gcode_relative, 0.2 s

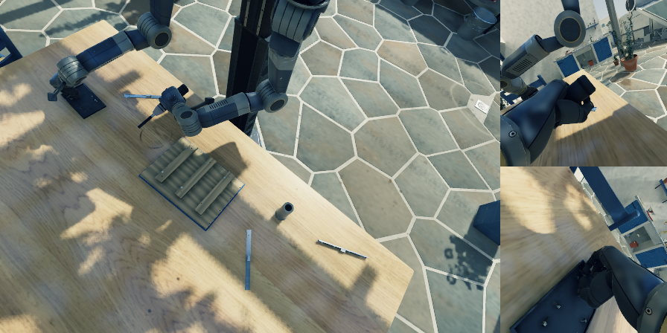R 496 -408 2, -12 -4 -99, 30 -95 0, 1, tips 17 35 106, 18 59 108, 7 44 74, -10 40 66, -21 39 59. L 246 -86 63, -34 -39 -86, 10 89 -44, 0, tips 36 -63 103, 19 -36 70, 5 -34 70, -9 -30 66, -21 -29 64. Base. Camera 665 458 907, -42 -15 -89, -63 76 17

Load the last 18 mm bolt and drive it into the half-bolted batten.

T1 G91 G1 X1.8 Y-0.9 Z-3.3 A0.0 B0.3 C0.2 S1.3
